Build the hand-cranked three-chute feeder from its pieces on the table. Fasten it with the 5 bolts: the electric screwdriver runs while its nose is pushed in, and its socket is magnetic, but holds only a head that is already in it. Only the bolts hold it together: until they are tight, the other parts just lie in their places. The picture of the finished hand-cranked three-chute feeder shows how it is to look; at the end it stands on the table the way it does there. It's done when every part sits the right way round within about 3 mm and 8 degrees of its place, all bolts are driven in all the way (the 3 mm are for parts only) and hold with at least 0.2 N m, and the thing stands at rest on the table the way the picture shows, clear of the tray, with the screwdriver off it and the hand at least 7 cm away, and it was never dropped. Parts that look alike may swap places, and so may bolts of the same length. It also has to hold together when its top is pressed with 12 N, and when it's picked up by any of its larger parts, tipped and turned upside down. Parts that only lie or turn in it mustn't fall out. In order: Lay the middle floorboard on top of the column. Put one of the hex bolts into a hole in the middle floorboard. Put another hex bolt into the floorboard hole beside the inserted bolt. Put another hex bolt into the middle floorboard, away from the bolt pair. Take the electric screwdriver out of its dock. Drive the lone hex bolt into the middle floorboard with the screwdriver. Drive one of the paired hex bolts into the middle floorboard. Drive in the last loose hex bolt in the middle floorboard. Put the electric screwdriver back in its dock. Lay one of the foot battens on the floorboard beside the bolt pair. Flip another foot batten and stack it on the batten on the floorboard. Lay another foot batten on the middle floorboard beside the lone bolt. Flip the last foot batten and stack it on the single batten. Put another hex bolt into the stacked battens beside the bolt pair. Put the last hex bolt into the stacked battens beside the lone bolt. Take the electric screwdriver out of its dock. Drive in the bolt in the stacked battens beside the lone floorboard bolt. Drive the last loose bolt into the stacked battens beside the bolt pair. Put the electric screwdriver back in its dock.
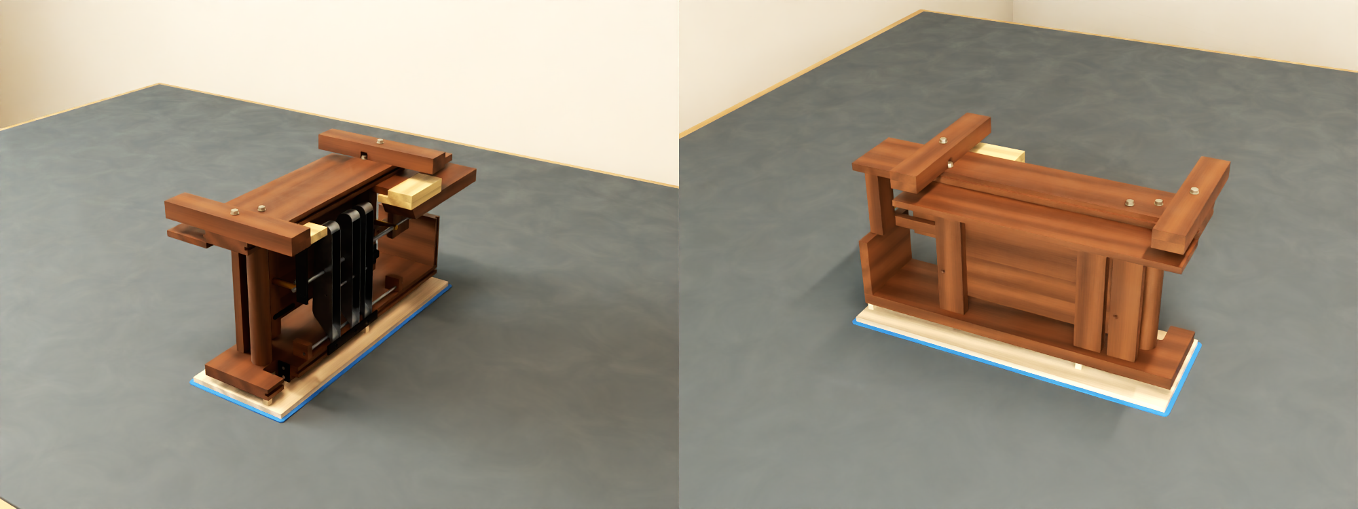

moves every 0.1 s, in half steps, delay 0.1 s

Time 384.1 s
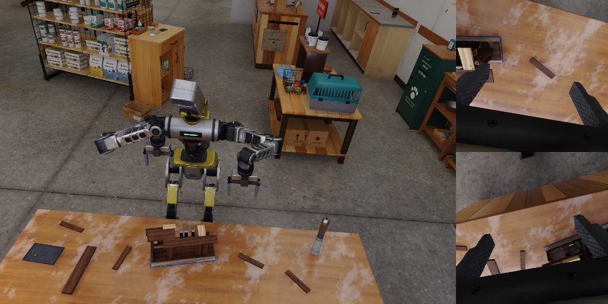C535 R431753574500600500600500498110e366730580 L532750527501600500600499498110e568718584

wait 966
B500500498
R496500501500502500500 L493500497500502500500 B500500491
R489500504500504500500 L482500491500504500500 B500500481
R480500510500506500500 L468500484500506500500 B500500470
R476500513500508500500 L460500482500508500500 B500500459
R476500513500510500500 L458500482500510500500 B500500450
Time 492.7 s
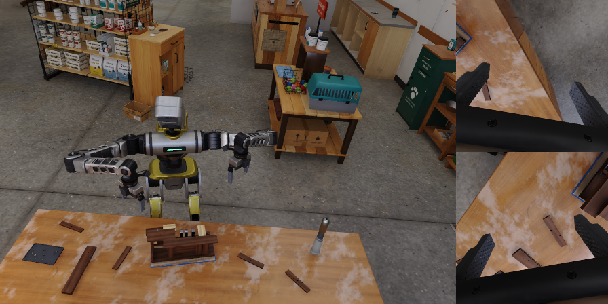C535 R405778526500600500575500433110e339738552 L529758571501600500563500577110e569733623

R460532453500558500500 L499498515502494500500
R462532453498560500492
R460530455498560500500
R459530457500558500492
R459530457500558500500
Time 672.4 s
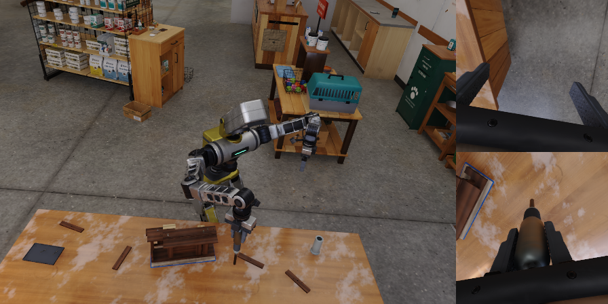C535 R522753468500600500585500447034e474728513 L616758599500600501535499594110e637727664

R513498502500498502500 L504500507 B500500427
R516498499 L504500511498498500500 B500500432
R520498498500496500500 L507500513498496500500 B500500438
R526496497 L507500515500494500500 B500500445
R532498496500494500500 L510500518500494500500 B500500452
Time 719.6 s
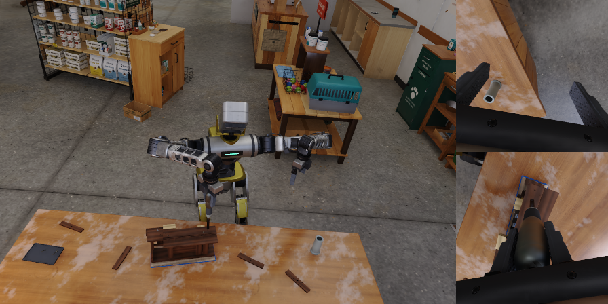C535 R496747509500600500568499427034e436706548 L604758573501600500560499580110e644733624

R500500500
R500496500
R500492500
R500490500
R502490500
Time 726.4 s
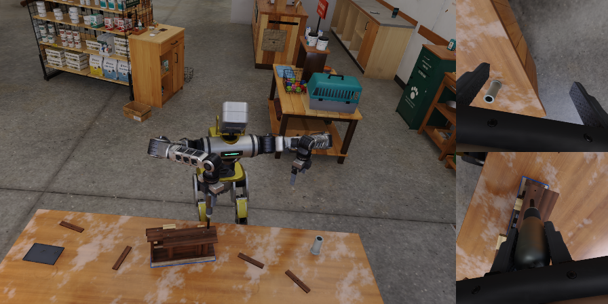C535 R496747509500600500568500427034e437706547 L604758573501600500560499580110e644733624

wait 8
R498504498
R497510496
R498510498
R500510502
R500506502
R500500500
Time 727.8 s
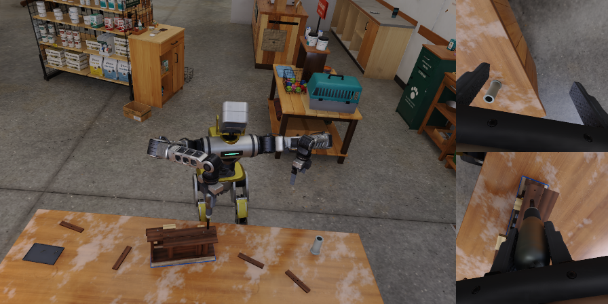C535 R496748509500600500568500427034e436707547 L604758573501600500560499580110e644733624

R500498500
hold
hold
hold
hold
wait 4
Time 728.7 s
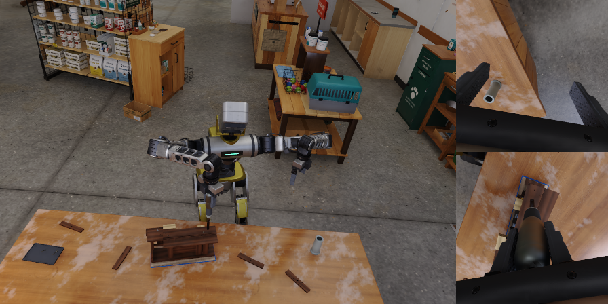C535 R496748509500600500568500427034e436707547 L604758573501600500560499580110e644733624

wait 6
R500500500
R500502500
R498504502
R498508502
R500508500
R500508500
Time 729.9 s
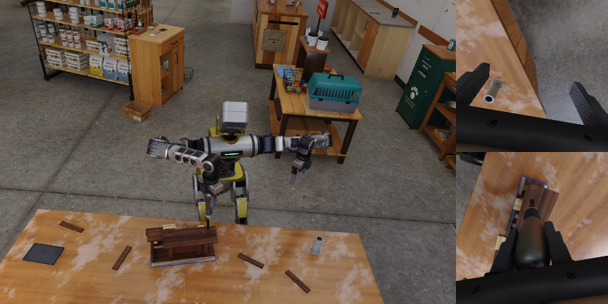C535 R496748509500600499568499427034e436707547 L604758573501600500560499580110e644733624

hold
hold
hold
hold
R500506500
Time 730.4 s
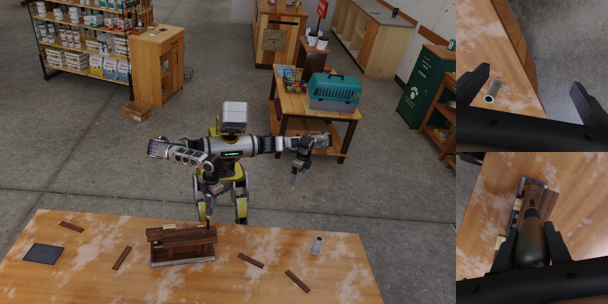C535 R496748509500600499568499427034e436707547 L604758573501600500560499580110e644733624

hold
hold
R500508500
hold
hold
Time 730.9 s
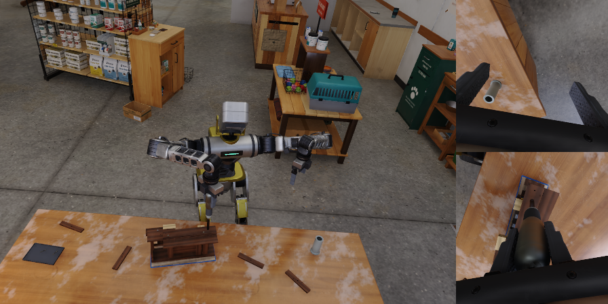C535 R496748509500600499568500427034e436707547 L604758573501600500560499580110e644733624

hold
hold
R500508500
hold
hold
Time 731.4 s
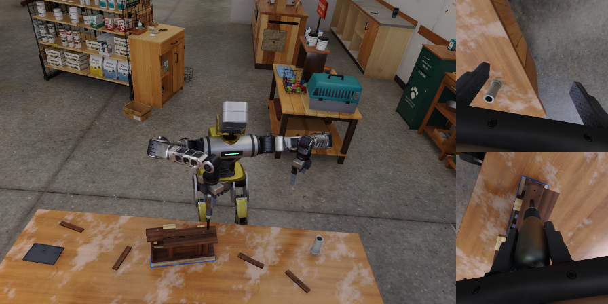C535 R496749509500600499568500427034e436707547 L604758573501600500560499580110e644733624

hold
R498508500
hold
R500508500
hold
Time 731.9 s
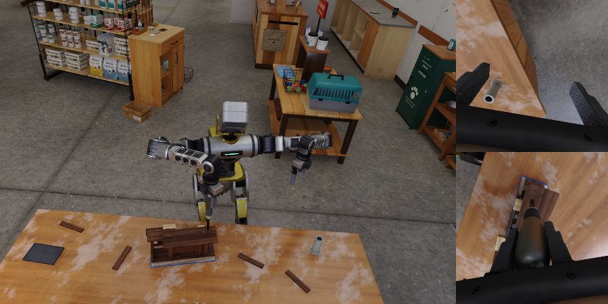C535 R496749509500600499568499427034e436707547 L604758573501600500560499580110e644733624

R500508500
hold
R498508500
Re498498502
R500508500
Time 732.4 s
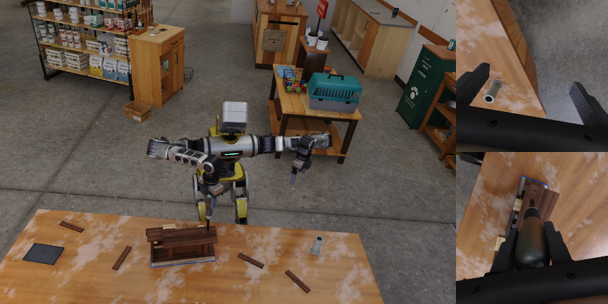C535 R496749509500600499568499427034e436707547 L604758573501600500560499580110e644733624

R502508500
hold
R500508498
hold
hold
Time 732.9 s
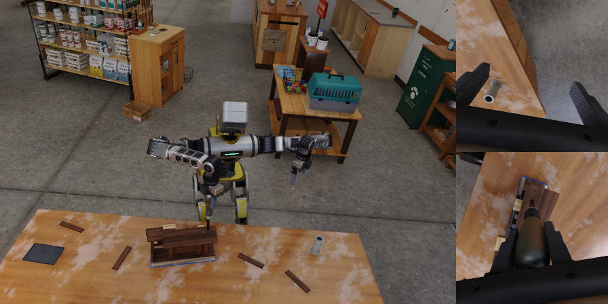C535 R496749509500600500568500427034e436707547 L604758573501600500560499580110e644733624

R500508500
hold
R500508500
R500510500
hold
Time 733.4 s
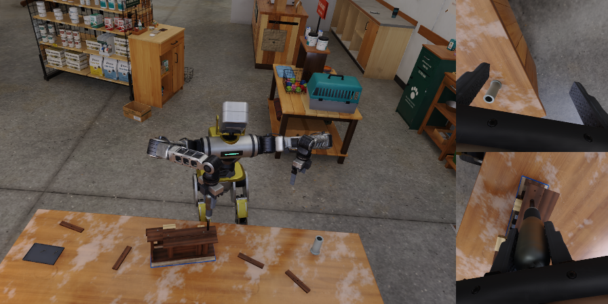C535 R496749509500600500568500427034e436707547 L604758573501600500560499580110e644733624

hold
hold
hold
hold
hold
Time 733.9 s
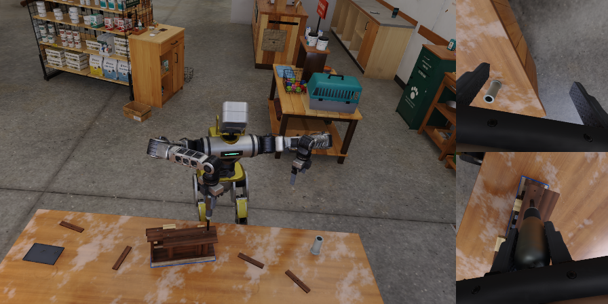C535 R496750509500600500568500427034e436707547 L604758573501600500560499580110e644733624

R500510498
hold
hold
R498510500
hold
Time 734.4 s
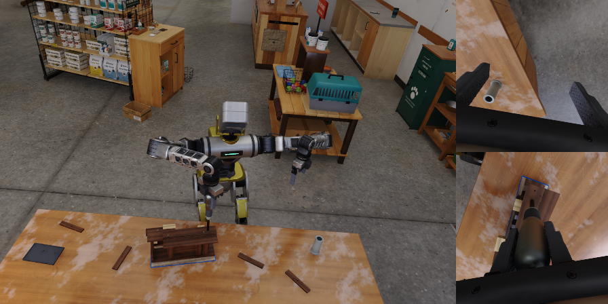C535 R496750509500600500568500427034e436707547 L604758573501600500560499580110e644733624

hold
hold
hold
hold
hold
hold
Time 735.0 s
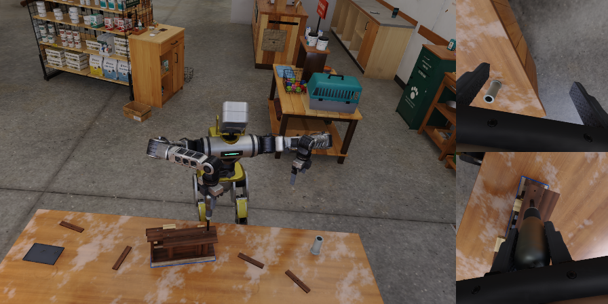C535 R496750509500600500568500427034e436707547 L604758573501600500560499580110e644733624

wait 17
R500508500
R500504500
R498496500
R498484500
R496476501
R498468502
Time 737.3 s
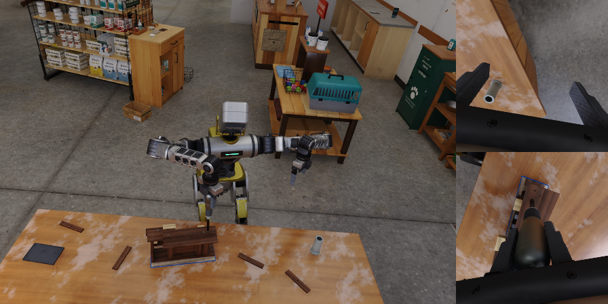C535 R496747509500600500568500427034e436706548 L604758573501600501560499580110e644733624

R502472502
R502478500
R500478500
R502478500
R502480500
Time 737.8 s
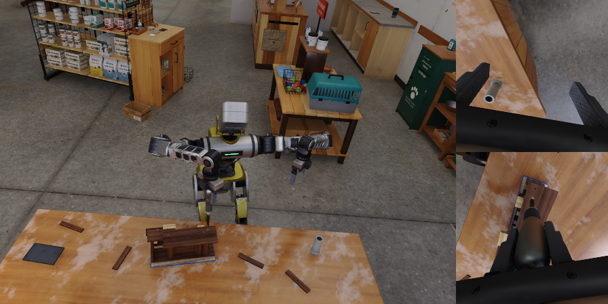C535 R496741509500600500568500427034e438704548 L604758573501600500560499580110e644733624

R500484500
R500488500
hold
hold
hold
hold
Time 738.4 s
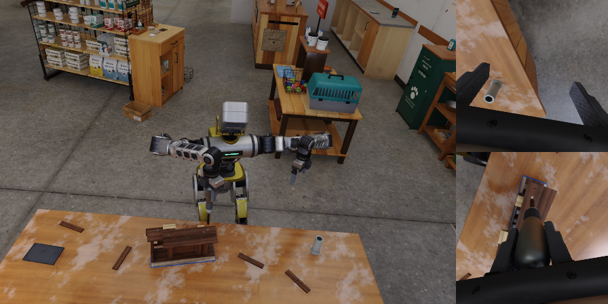C535 R496739509500600500568500427034e439704548 L604758573501600500560499580110e644733624

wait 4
R502498502 L500500502 B500500504
R508498500500498500500 L504500507500498500500 B500500511
R520498498500496500500 L509500514500496500500 B500500521
R530498498500494500500 L515500522500494500500 B500500530
R534498497500492500500e528492498 L515500525500492500500 B500500539
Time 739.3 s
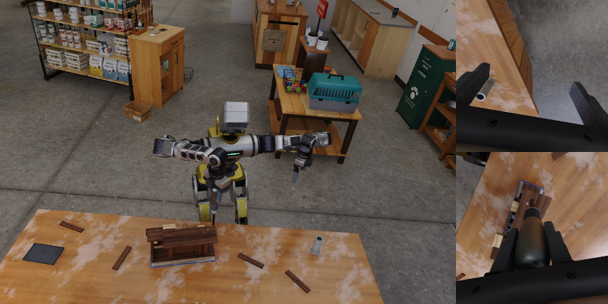C535 R504739508500600500572500431034e443704546 L608758579501600501555499584110e644734630

R535498499498492500500 L514500528500492500500 B500500547
R533496500498492500500 L512500528500492500500e497502533 B500500554
R529498502500492500500 L509500527500492500500e493496536 B500500561
R527498505500494500500 L505500524500494500500e492498532 B500500567
R526498507500494500500 L503510524505494503500e493502524 B500500572
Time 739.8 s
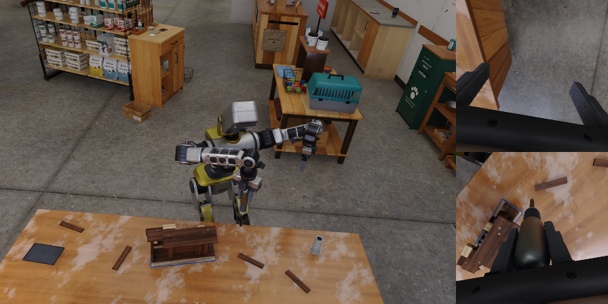C535 R541739510500600500590500456034e474702532 L618758609501600501527499596110e637736670

R522498506500494498500 L500522518509496506500 B500500576
R517498505500496498500 L494518511507500505500 B500500579
R513498504500498500500 B500500581
R507498507500498500500 L496500503500500500500 B500500582
R503498505 B500500581
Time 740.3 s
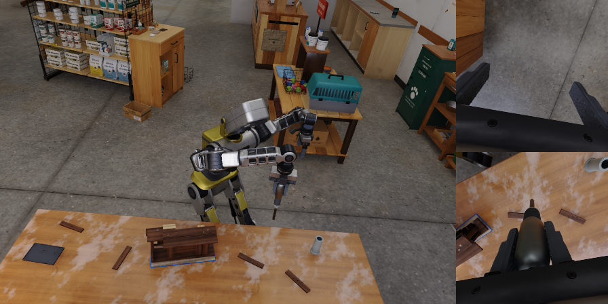C535 R579739526500600500599500488034e508702526 L618761644496600504496496600110e619737707

B500500579
R498498498 B500500577
R495498495 L502498500 B500500573
R490498492500502500500 L504498499 B500500568
R487498488500504500500 L506496499 B500500562
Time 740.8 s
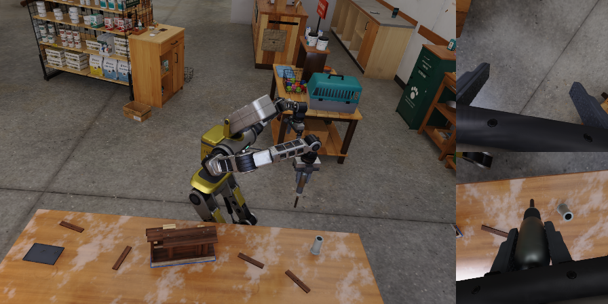C535 R604739548500600500599500516034e537702528 L610761672495600503468496595110e593737733

R487498484500506500500 L511476492496500489500 B500500556
R484498483500506500500 L513478483496504489500e512492489 B500500549
R482498479500506500500 L512492479499506496500 B500500541
R483498477500506500500 L514502477500506502500e525496485 B500500532
R482496473500508500500 L513500475500508500500 B500500523
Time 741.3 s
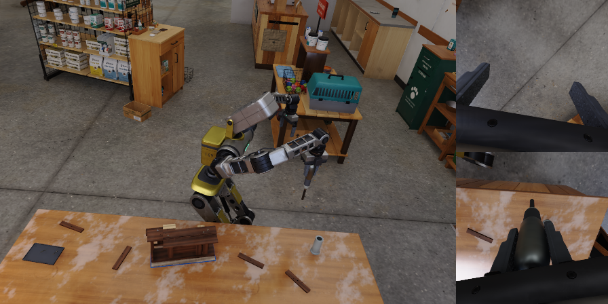C535 R613739559500600500596500527034e549703529 L604758684500600501455499590110e578735742

R480498471500508500500 L513500475500508500500e527494484 B500500513
R478498472500508500500 L515498473500508500500
R480498473500508500500 L515500474500508500500
R484498481500506500500 L511500482
R492498491 L504500491500504500500e511502492
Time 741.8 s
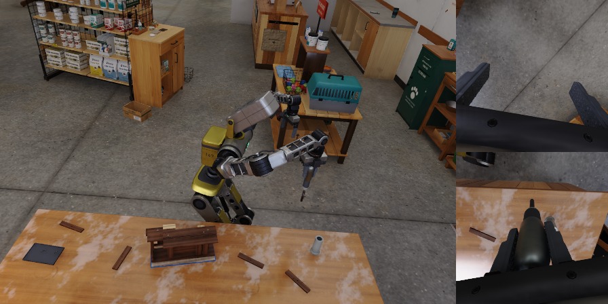C535 R610739554500600500597500523034e547703524 L607758680500600501459499591110e581732740

R498498498e494498501 L502500498
hold
R498496500 L500500500
L500502498
R500498498
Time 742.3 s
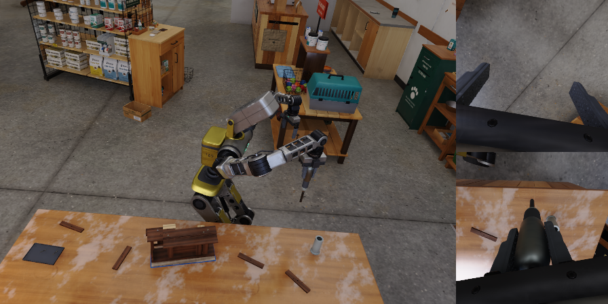C535 R609739554500600500597500523034e546703524 L607758680500600501460499592110e582732740

L500500500
hold
hold
R500498502
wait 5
R501500496
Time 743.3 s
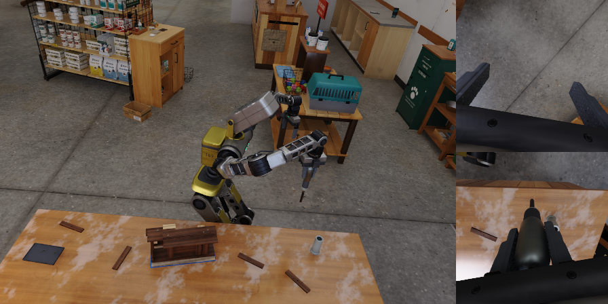C535 R609739554500600500597500523034e546703524 L607758679500600501460499592110e582732740

R511506482
R523514463
R539526441
R552534422
R556538413
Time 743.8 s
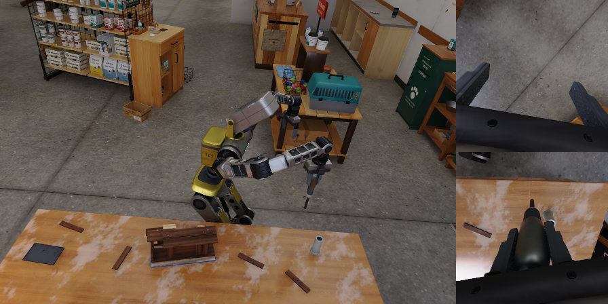C535 R616743544500600501597500523034e548706523 L607758680500600501460499592110e582732740

R555538409
R554536412
R549536421
R538540443
R522542467
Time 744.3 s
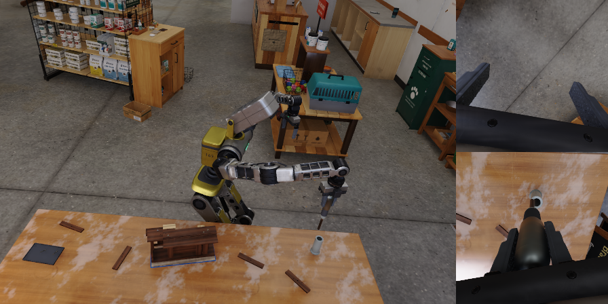C535 R630754521500600501597500523034e559715525 L607758679500600501460499592110e582732740

R509534486
R503522495
R500508500
hold
hold
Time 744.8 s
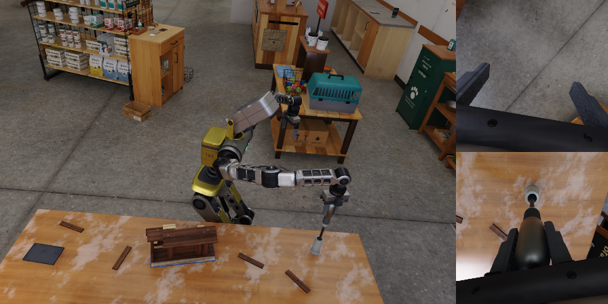C535 R632761518500600500597500523034e561720525 L607758679500600501460499592110e582732740

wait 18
R500502502
R500508502
R500518502
R498526502
R499530504e494504491
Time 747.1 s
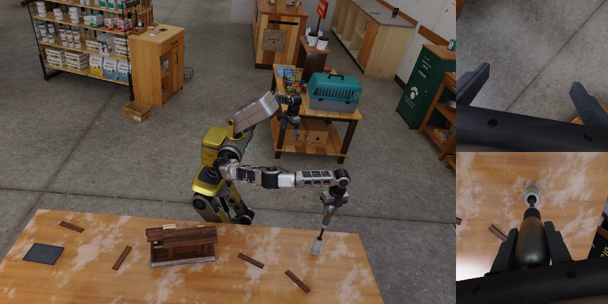C535 R632764519500600500597500523034e561721525 L607758679500600501460499592110e582732740

R501532504
R498536502
R496542501
R498546498
R500546498
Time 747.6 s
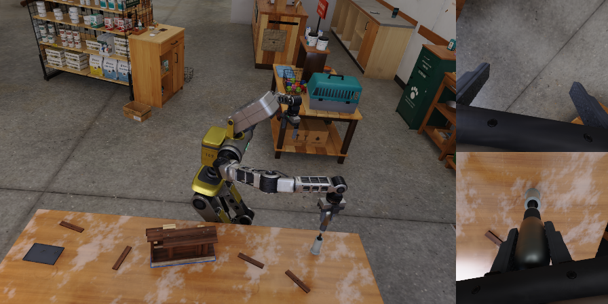C535 R631775519500600500597500523034e559724521 L607758679500600501460499592110e581732740

R500542498
R500536500
R500528500
R500522500
R500516500
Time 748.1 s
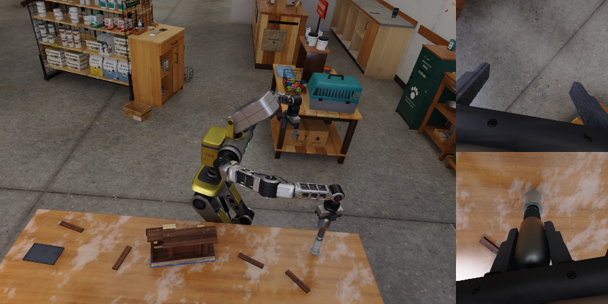C535 R632786519500600500597500523034e559729519 L607758679500600501460499592110e581732740

R500512500
R500506500
hold
R500502500
hold
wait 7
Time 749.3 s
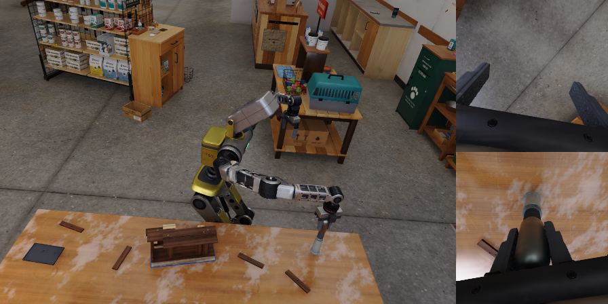C535 R632788519500600500597500523034e559730519 L607758680500600501460499592110e581732740

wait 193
R500504498500500500528
hold
hold
hold
R500496502
R500490500
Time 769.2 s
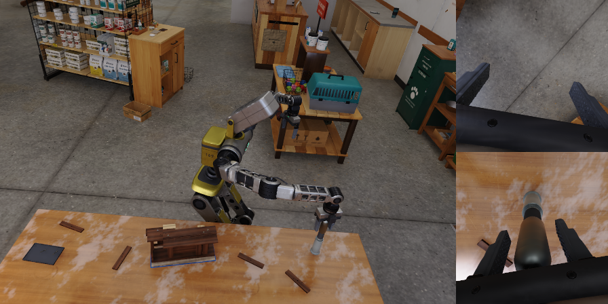C535 R632788519500600500597500523062e559730519 L607758680500600501460499592110e581732740

R500474500
R502446502
R503424504
R498410502
R496412499e500460520
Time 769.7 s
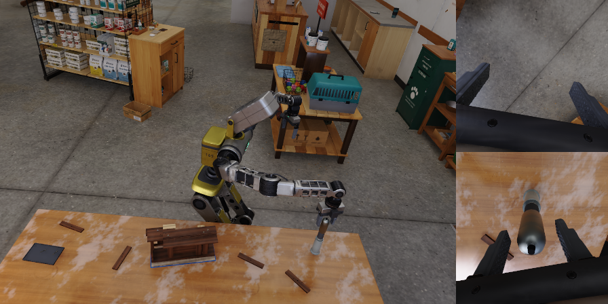C535 R632775519500600500597500523062e560724521 L607758680500600501460499592110e581732740

R496432499
R500456500
R502476500
R500482500
R500482500
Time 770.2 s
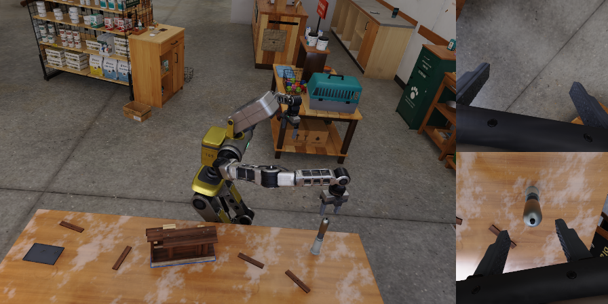C535 R632762519500600500597500523062e560719525 L607758680500600501460499592110e582732740

R500482500
R500484502
R500488500
R500494500
hold
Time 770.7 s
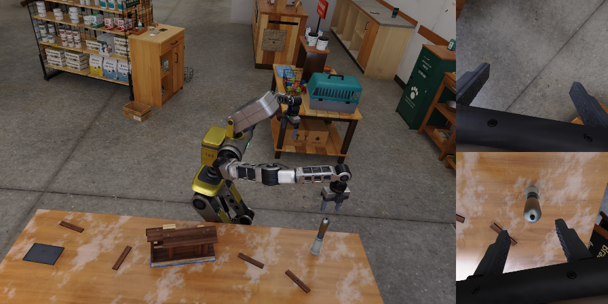C535 R632757519500600500597500523062e561718526 L607758680500600501460499592110e581732740

hold
R500500500
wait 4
R503500504500498500500 L498500502 B500500508
R516500517500496500500 L493500514500496500500 B500500524
R535500542500490500500 L482500530500490500500 B500500542
R545500560498488500500 L476500542500486500500 B500500554
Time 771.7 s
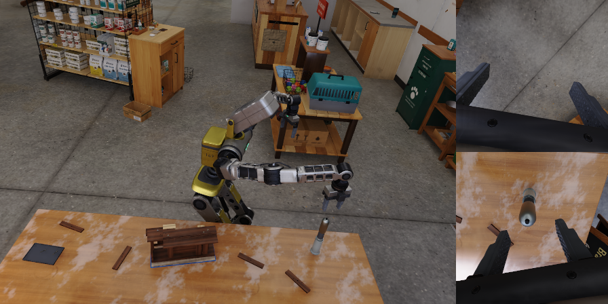C535 R636757524500600501596499527062e565718530 L605758683500600501456499590110e577733742

R540500557498488500500 L475500538500488500500e459512520 B500500560
R524500538500492500500 L480500524500492500500 B500500557
R506500511 L493500506500498500500 B500500547
R491500477500504498500 L510500488500504502500 B500500531
R479500447500510498500 L527498472500510500500
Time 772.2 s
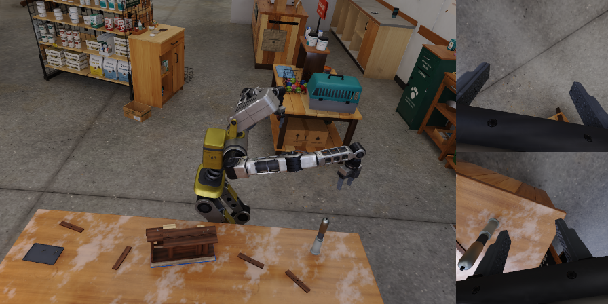C535 R661757565500600500584500554062e591720556 L585758708500600500432500573110e543735756

R470500431500514500500 L534498465500512500500e540478486
R471500438502512500500 L530500467502512500500
R481500465500506500500 L519502482500508500500
R491498487500502500500 L507500494
L502500500e506506499
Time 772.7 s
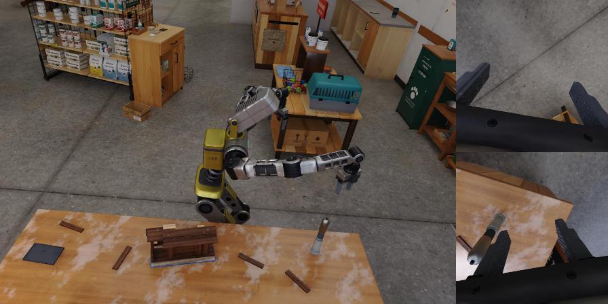C535 R655757553501600500588500547062e585718542 L591758701499600501438499579110e550731753

Re500496502
hold
hold
R500502498
R500500500
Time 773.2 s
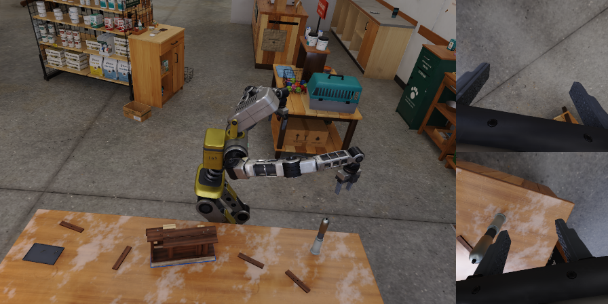C535 R655757553501600500588499547062e585717542 L591758701499600500438499579110e551732753

hold
hold
hold
B495500500
B482500500
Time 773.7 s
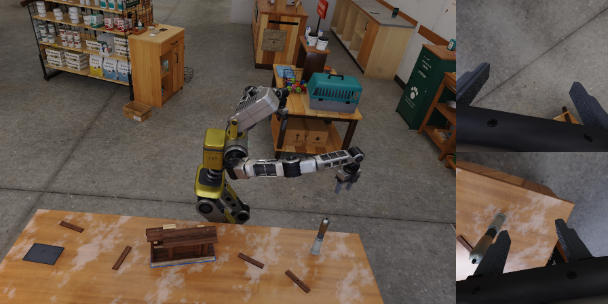C535 R655757553500600500588500547062e585717542 L591758701499600500438499579110e551732753

B466500501
R496496501 B455500501
B453500501
B460500501
B475500501
